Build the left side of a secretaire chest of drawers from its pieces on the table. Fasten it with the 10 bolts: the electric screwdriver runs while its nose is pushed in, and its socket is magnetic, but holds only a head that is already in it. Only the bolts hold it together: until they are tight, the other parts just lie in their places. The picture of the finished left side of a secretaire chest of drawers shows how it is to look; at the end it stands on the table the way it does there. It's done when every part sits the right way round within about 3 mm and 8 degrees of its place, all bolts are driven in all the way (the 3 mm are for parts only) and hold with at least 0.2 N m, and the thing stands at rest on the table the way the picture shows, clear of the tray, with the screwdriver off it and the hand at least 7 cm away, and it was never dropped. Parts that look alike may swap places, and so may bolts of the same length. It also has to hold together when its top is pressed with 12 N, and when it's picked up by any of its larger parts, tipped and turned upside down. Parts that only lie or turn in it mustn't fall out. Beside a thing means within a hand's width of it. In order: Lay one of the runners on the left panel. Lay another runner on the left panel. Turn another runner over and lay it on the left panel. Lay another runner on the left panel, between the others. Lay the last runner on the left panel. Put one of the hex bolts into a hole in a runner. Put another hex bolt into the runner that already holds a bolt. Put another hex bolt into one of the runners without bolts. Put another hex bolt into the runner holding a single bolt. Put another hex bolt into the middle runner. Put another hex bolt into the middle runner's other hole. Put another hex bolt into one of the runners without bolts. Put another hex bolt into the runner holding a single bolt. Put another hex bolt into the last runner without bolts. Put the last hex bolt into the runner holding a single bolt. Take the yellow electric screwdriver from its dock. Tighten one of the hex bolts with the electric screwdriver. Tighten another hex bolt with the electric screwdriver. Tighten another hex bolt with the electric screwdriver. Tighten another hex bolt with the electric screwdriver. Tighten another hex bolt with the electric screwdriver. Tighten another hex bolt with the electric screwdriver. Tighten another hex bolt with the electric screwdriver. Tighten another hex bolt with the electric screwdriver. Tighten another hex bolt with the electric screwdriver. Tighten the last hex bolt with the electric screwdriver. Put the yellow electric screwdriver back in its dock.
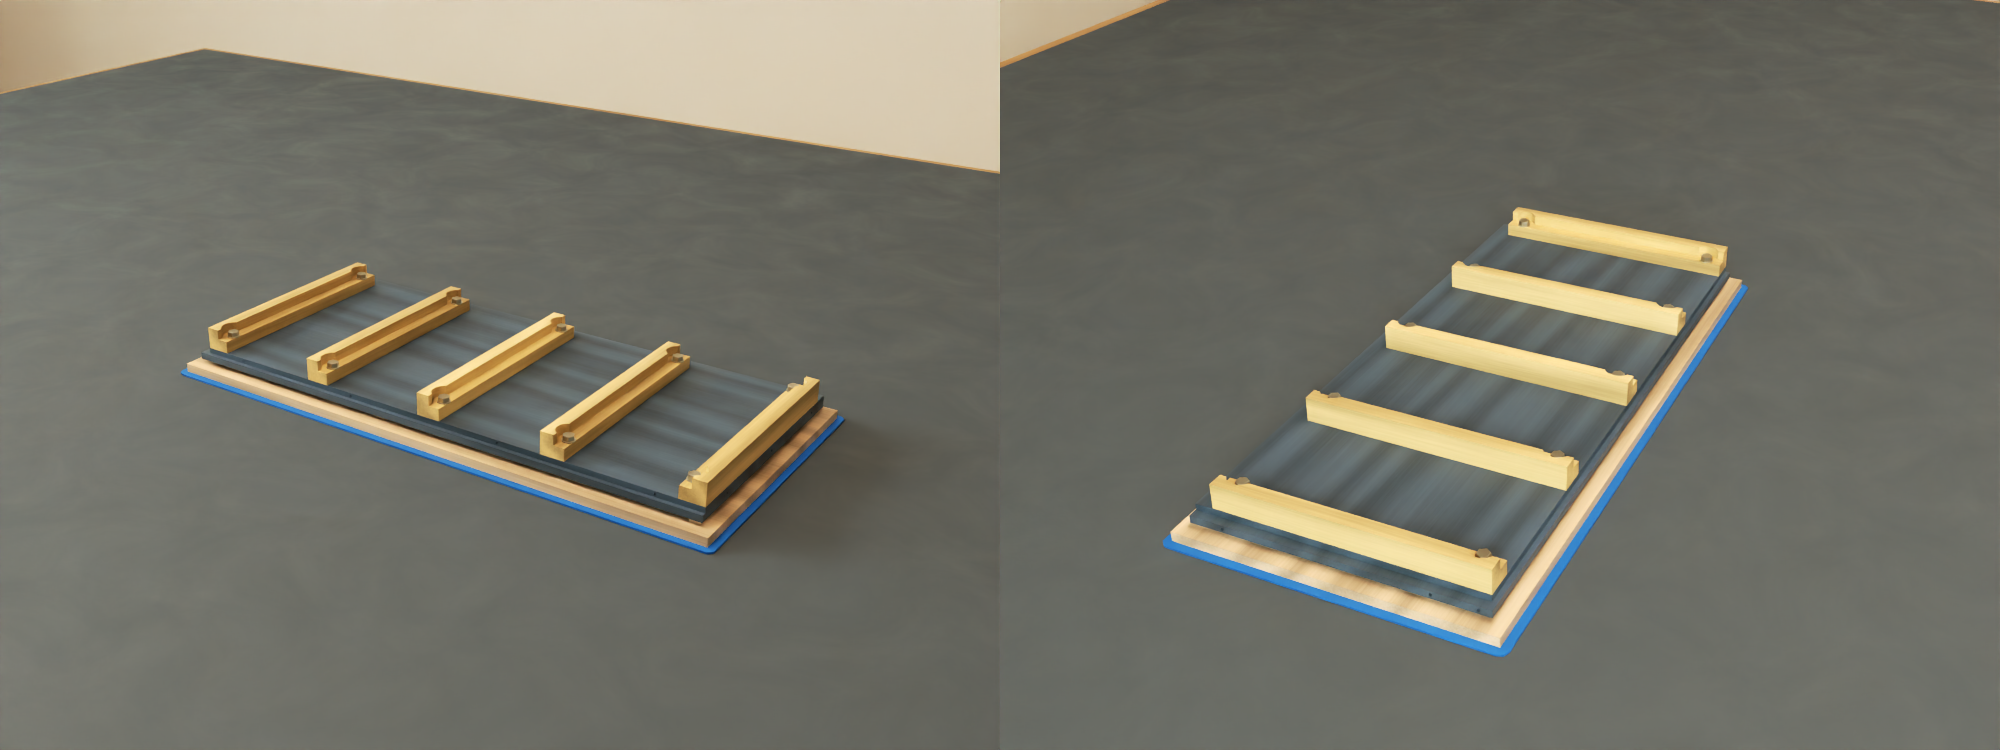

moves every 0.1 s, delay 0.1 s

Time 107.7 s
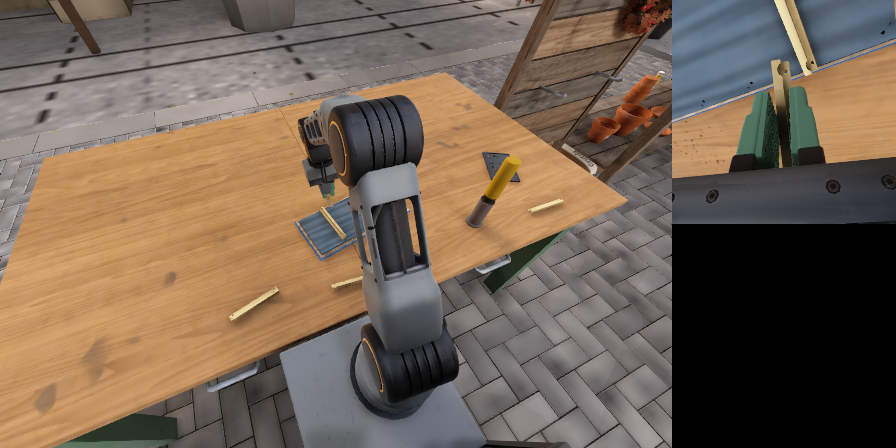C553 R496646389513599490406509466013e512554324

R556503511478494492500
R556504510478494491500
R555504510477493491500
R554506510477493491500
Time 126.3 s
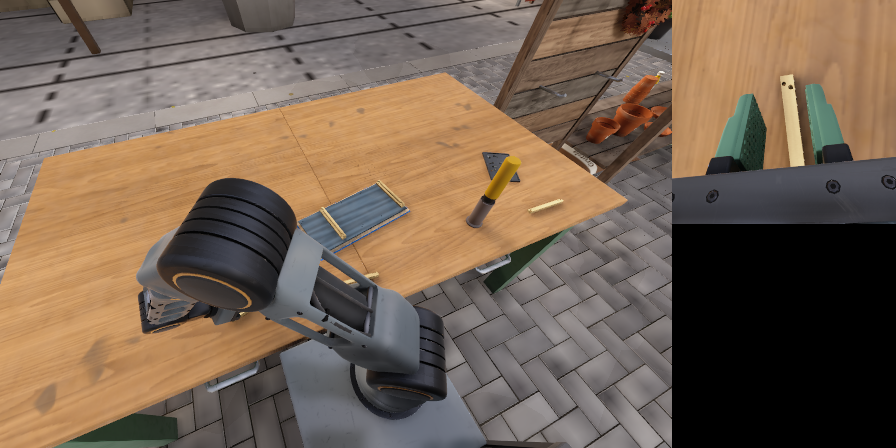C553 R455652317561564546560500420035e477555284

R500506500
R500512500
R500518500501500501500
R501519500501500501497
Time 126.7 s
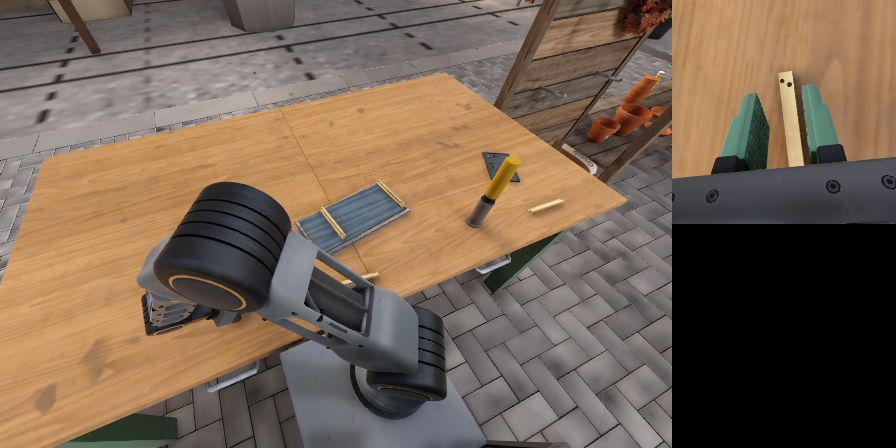C553 R455656317561564546560500420030e475556284

R501516500
R500512500
R500508500
R500504500
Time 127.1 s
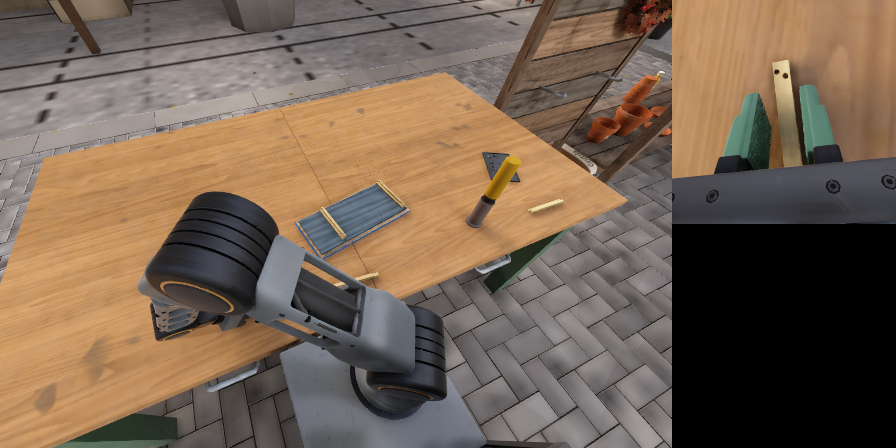C553 R455662317561564547560501420027e471560285

hold
R500500500500500500495
hold
hold
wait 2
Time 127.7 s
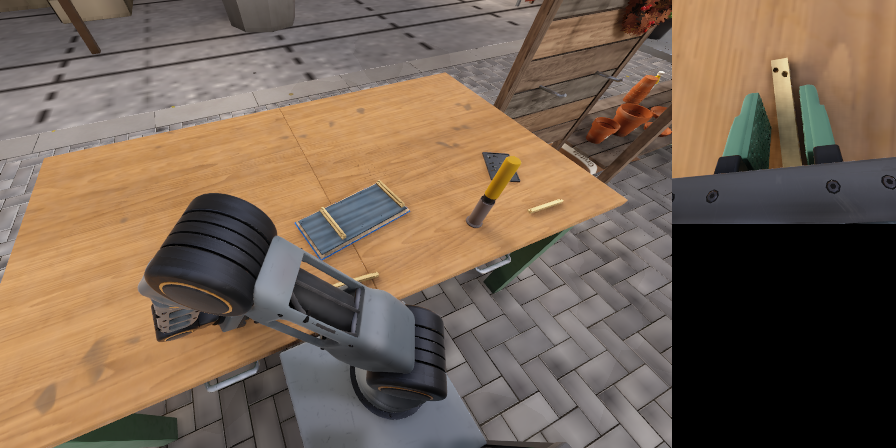C553 R455663317561564547560501420027e471560285

R500500500500500500495
hold
R500500500500500500495
hold
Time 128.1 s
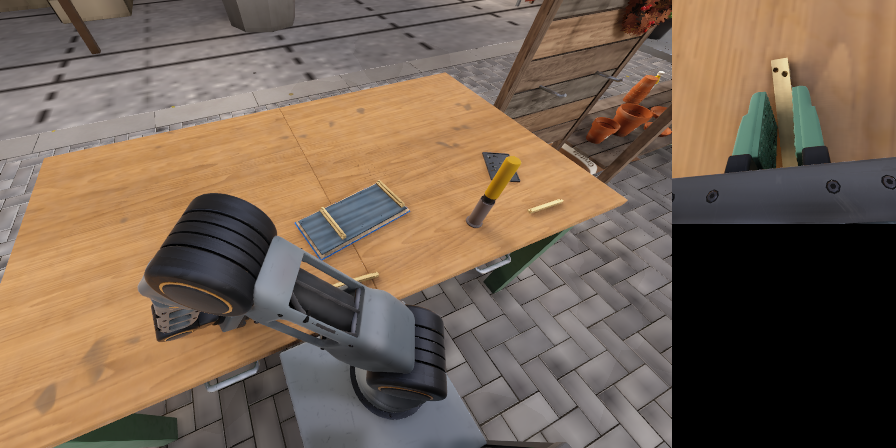C553 R455663317561564547560501420017e471560285

R500500500500500500496
hold
R500500500500500500496
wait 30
R500499500
R500495500499500500500
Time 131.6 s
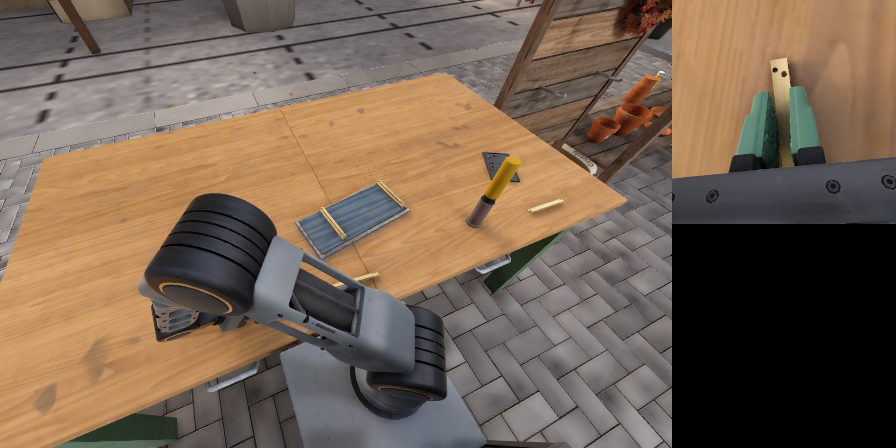C553 R455663317561564547560501420013e471560285

R499490502499500501500
R494484507496500504500
R488481514493499508500
R481480524488499513500
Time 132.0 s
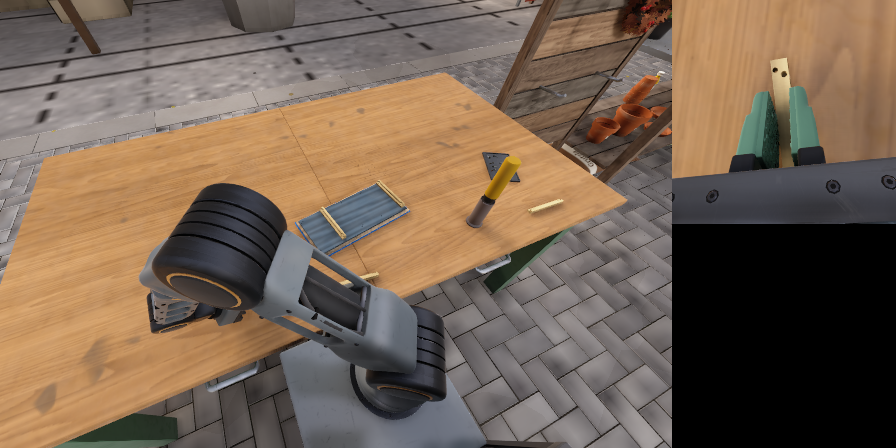C553 R453658319558568544560500420013e474558286

R475482532485498517500
R471486539482498520500
R470489542481497522500
R472491543481497522500
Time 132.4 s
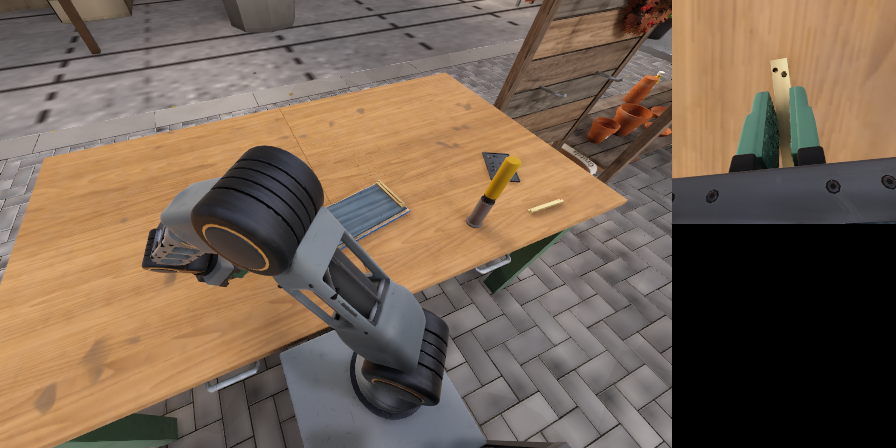C553 R442651333537589526563497422013e482552293

R474491544482497523500
R476494544481498522500
R478496545481498522500
R479498546481497522500
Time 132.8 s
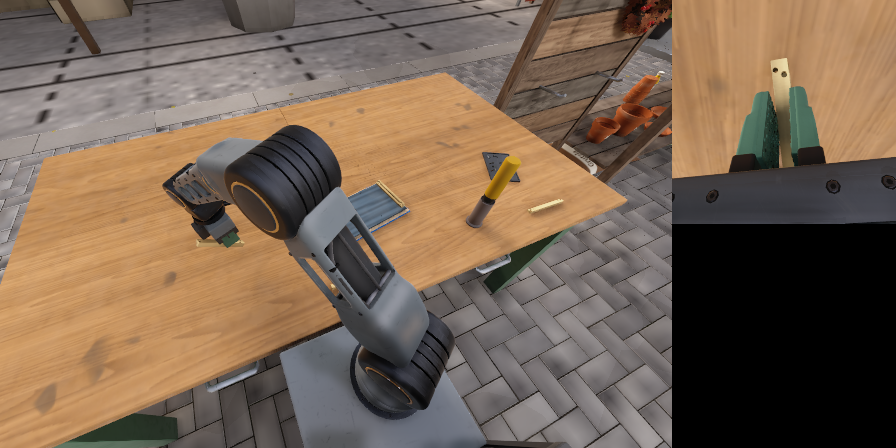C553 R431648351506600500567496425013e486554305

R480499547481497522500
R481502547481498521500
R483504544482498520500
R485504539484498518500
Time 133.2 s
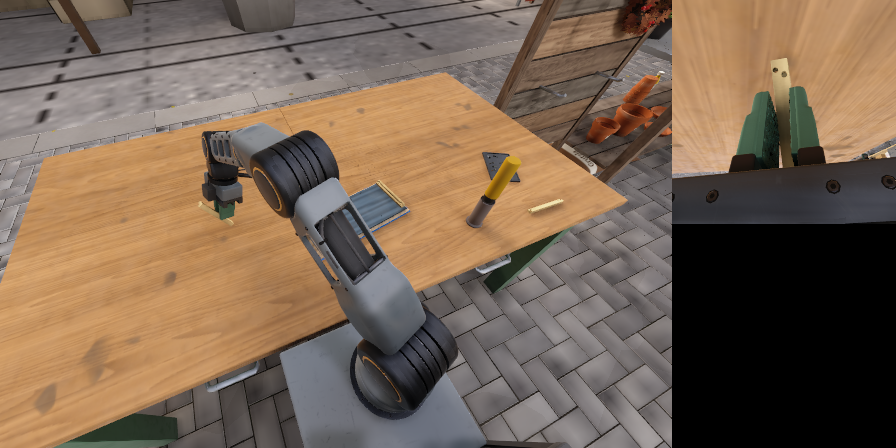C553 R423647371476593473570497429013e486567322

R487505535486499516500
R491509527489499512500
R494512519492499509500
R496514510495499506500
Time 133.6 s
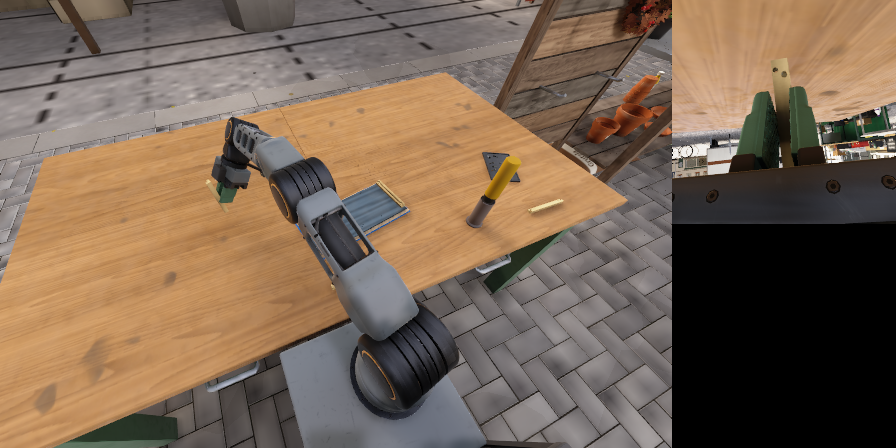C553 R418649385459580457572500431013e485590337

R498515504497500503500
R499515502
R500513501
R500508500
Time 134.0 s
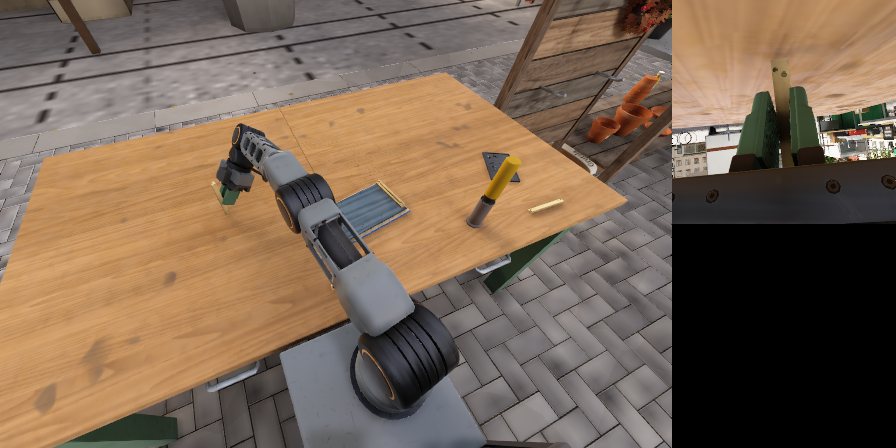C553 R417655388456577454572500431013e485603340

hold
R500501500
R500501500500500500524
hold
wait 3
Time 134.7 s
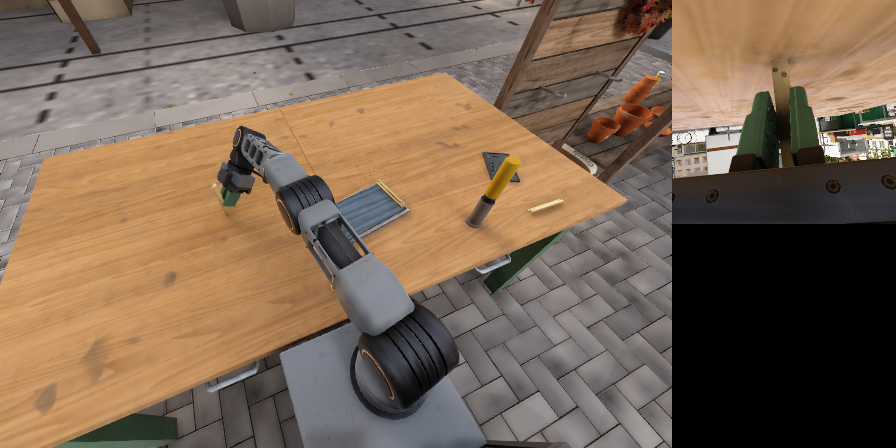C553 R417657388455577454572500431013e485604341

hold
hold
R500500500
hold
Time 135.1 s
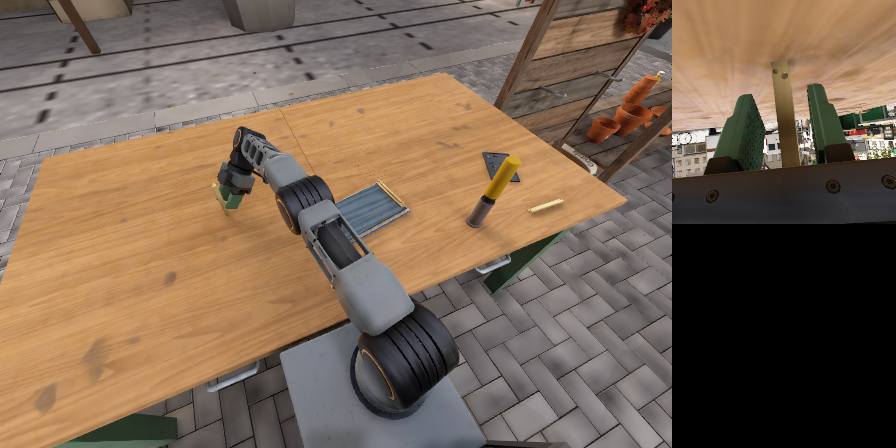C553 R417657388456577454572500431037e485604340

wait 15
R500499500500502499500
R500497500501506498500
R500495499503512496500
R501492499504517494500
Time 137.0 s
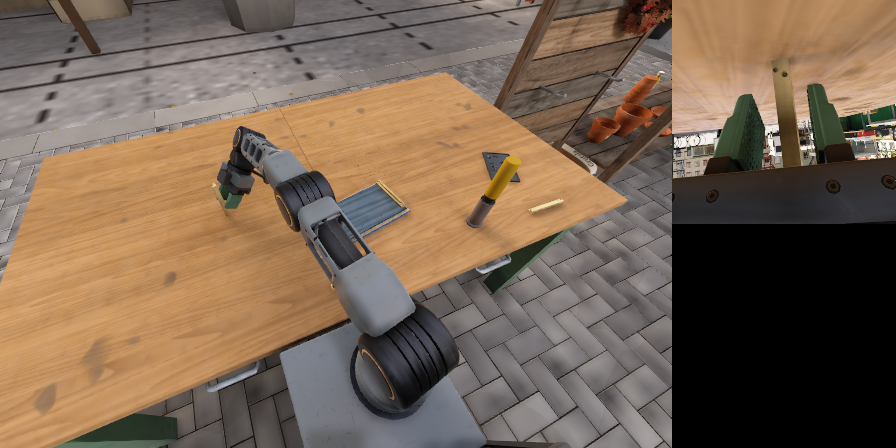C553 R417656388454578457568500427037e485601340

R501491498505521492500
R502492498505523492500
R502493498505524492500
R502493499504524492500
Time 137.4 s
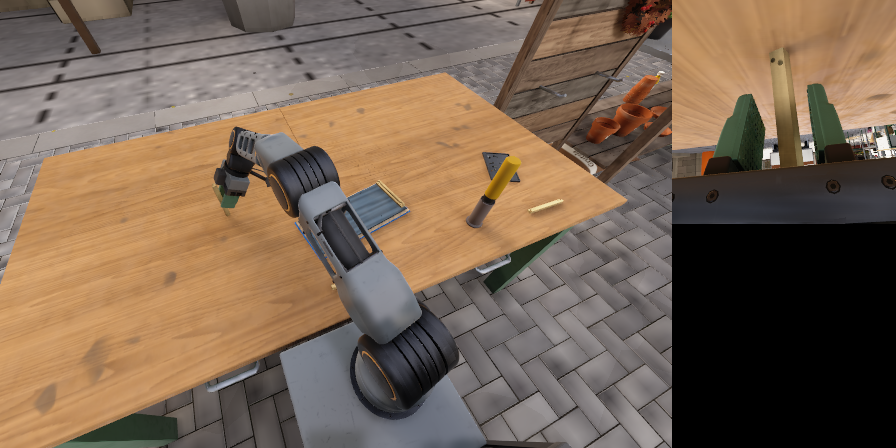C553 R418653387453585477542499409037e486582334

R501494498503524491500
R501494497502524491500
R501495497501524492500
R501495497500524493500
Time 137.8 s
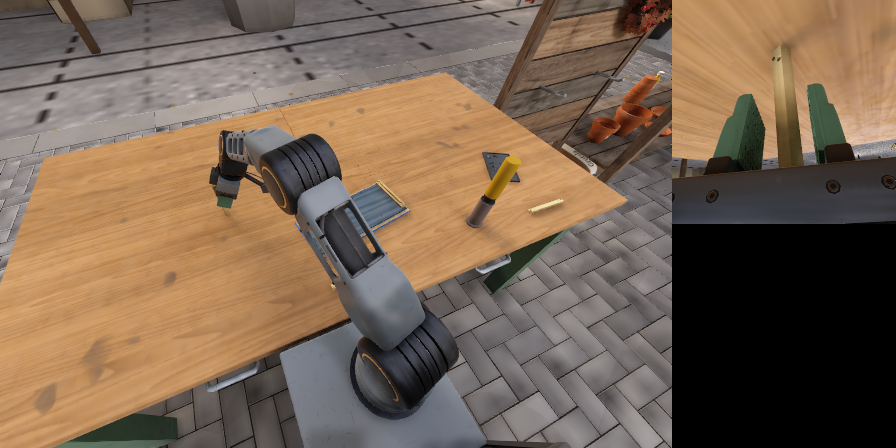C553 R418651386460591497508500400037e487572327

R501496497499525493500
R500496498499525494500
R500498497499525495500
R499498497499525496500
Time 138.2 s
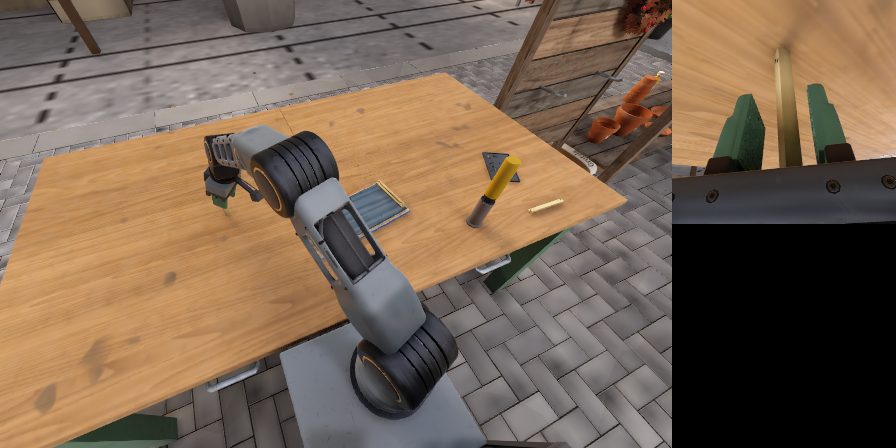C553 R419649385470595509471500404037e485568323

R498498497498525497500
R498499497498526497500
R499500497499526498500
R498500498500526500500
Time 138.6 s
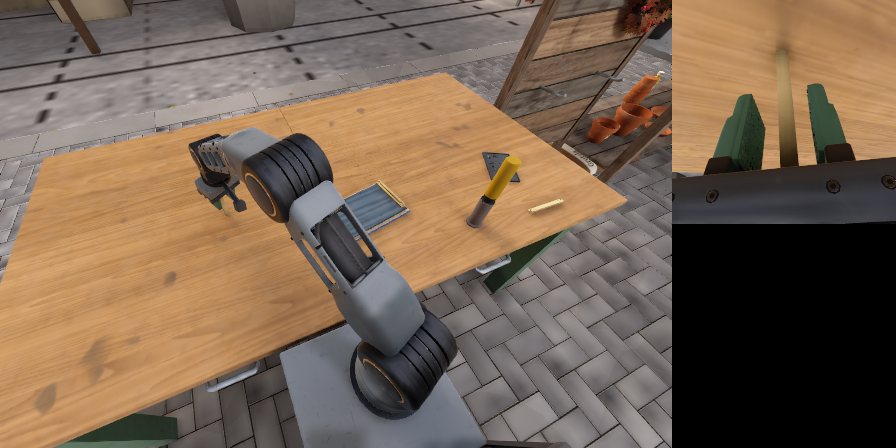C553 R418648383479596517438500421037e483567320

R497500498501526501500
R497501498501526501500
R497501497502526501500
R498501499503526501500
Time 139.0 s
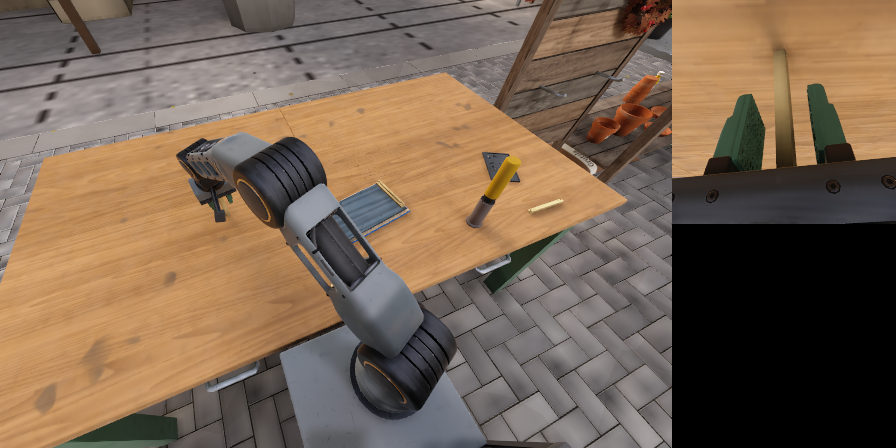C553 R417649383486596525413500450037e481567318

R498502499504525501500
R497503500505525502500
R497503501507525502500
R497503500507525501500
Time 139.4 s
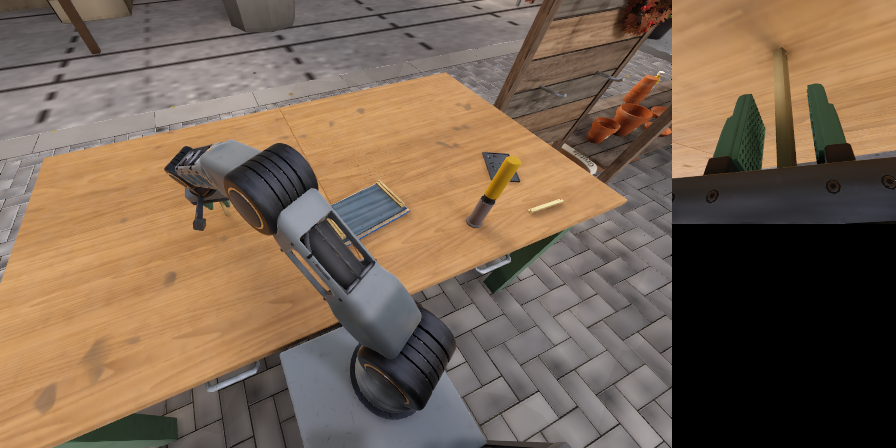C553 R416650382495594535401500485037e478568316

R497504500507525500500
R496504501508524499500
R498505501509524498500
R499506501509524497500
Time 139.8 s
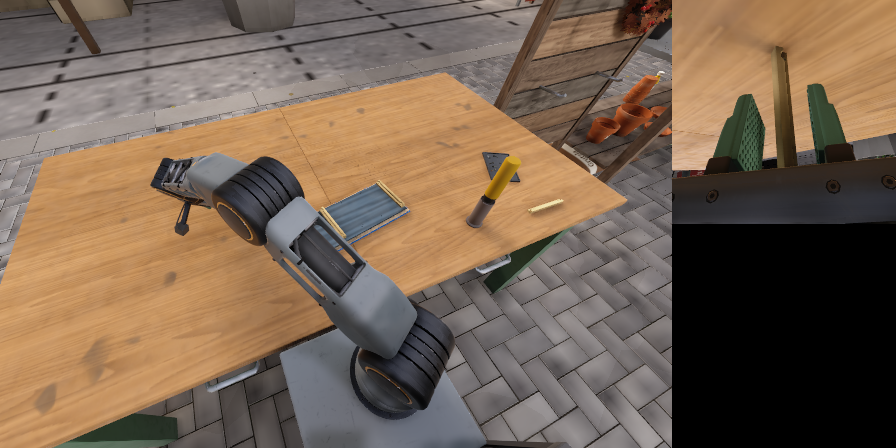C553 R414651383510589544402501521037e473573315

R499507502509524497500
R498508502509524496500
R498508501508522495500
R499508501507520495500
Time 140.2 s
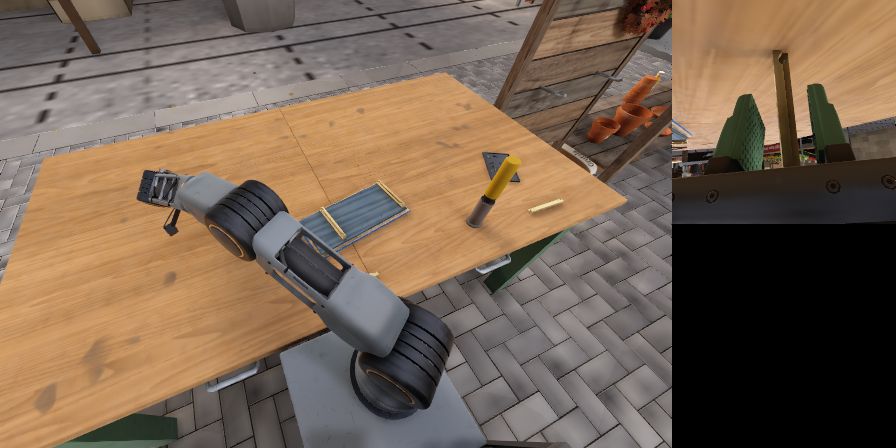C553 R414654383531582548416501554037e466584315

R500506501506515497500
R500504501504510498500
R500502500502505499500
R500501500500502499495
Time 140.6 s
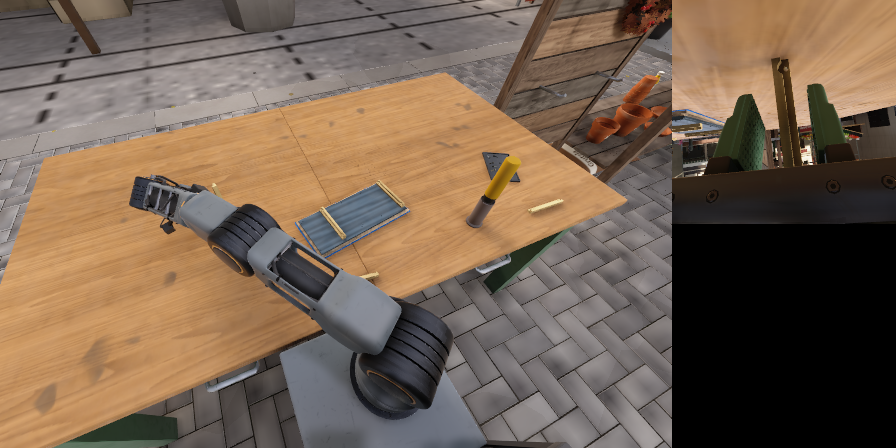C553 R414656383544577546428500569037e462599316

R500500500500500500500
hold
hold
R500500500500500500495
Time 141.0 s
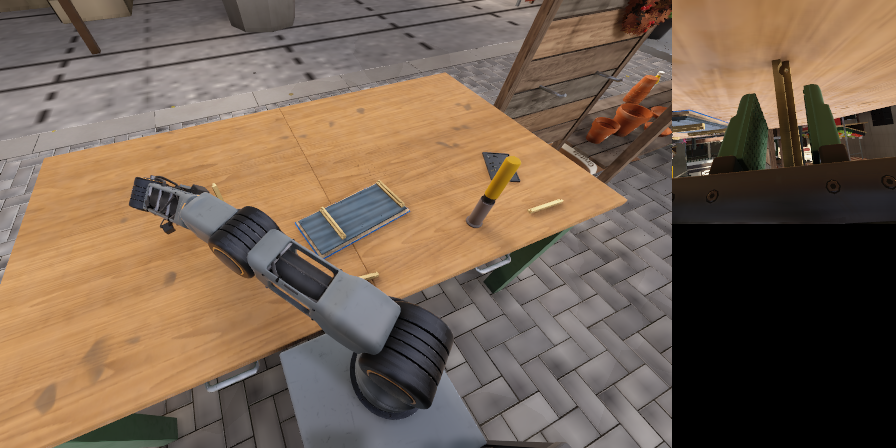C553 R414656383545577546428500570032e461601316

hold
R500500500500500500495
hold
R501500500500500500495
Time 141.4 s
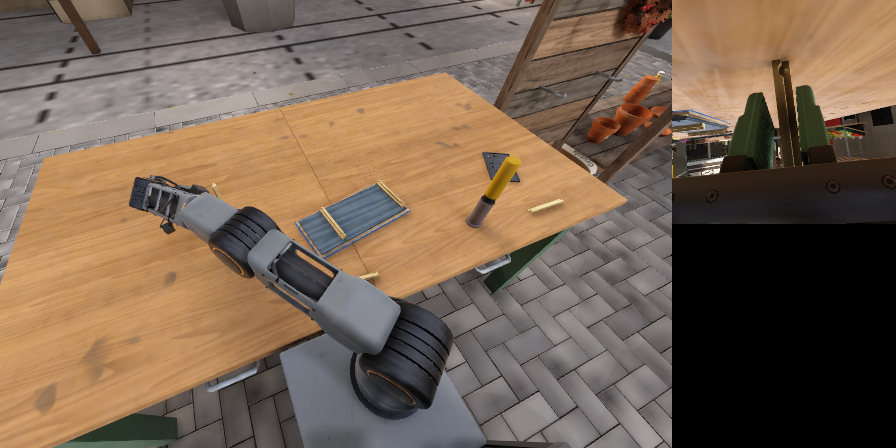C553 R413657383545577546428500570022e461601316

hold
R500500501500500500495
hold
R500500500500500500496
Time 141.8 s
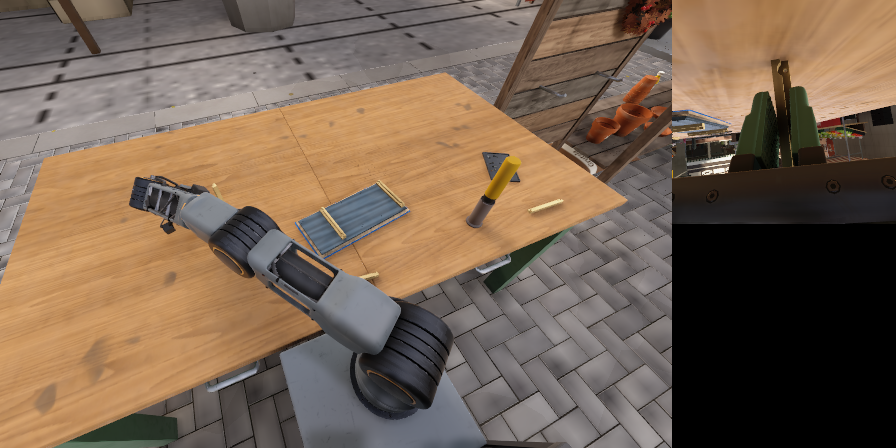C553 R414657384545577546428500570013e461601316

hold
R500500500500500500496
hold
hold
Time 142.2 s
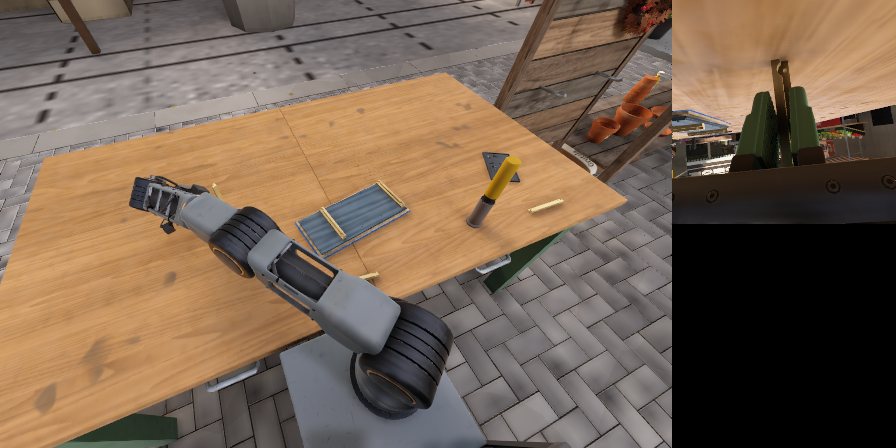C553 R414657384545576546428500570013e461601316

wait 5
R500498500
R500494500
R502489500499499500500
R506484501497498500500
R512482501494496501500
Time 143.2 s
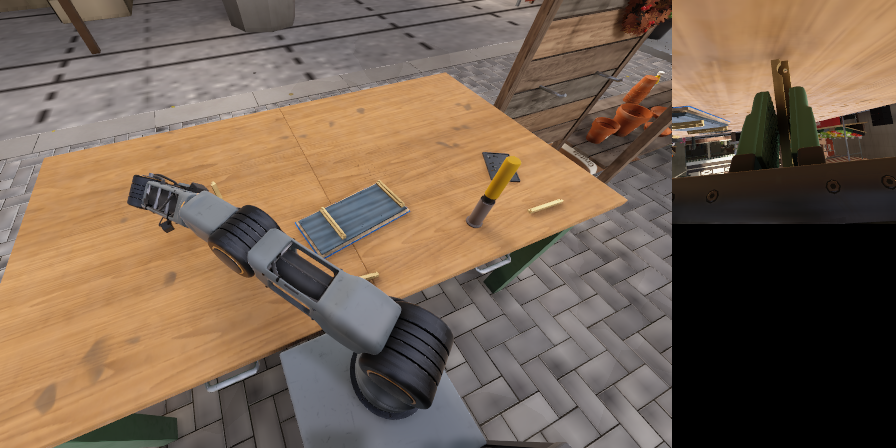C553 R414654383544577546428500569013e462599316

R523484501489493501500
R534488498484490502500
R543493497479488502500
R548495496477486502500
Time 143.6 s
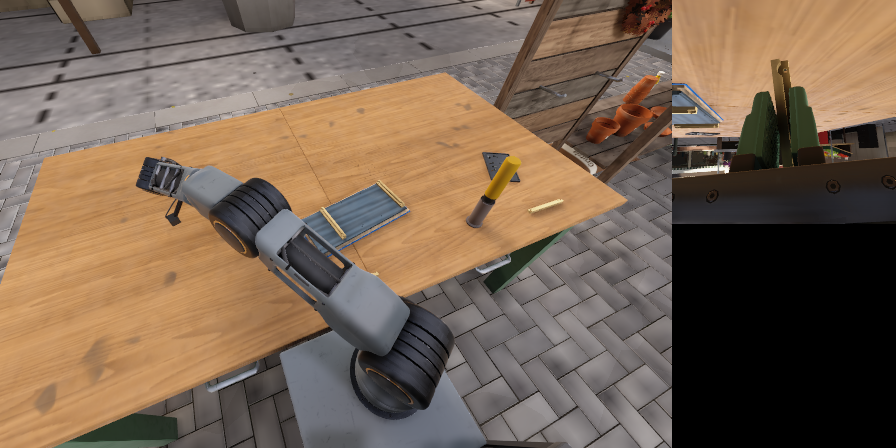C553 R423648384539584539421509561013e469582317

R549497496476485502500
R550497496475485502500
R550497497475485502500
R550498497476485502500
